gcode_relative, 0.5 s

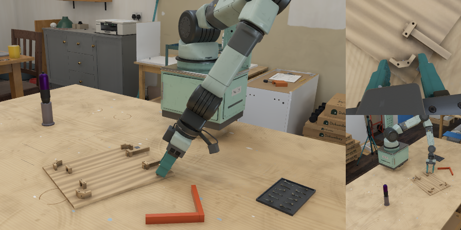R 379 98 27, 20 -42 -88, -90 -43 0, 47. Camera 1094 614 485, -78 -53 -33, -57 82 2

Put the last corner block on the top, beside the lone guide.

G91 G1 X0.0 Y1.4 Z20.1 A0.0 B0.0 C0.0 S86.7
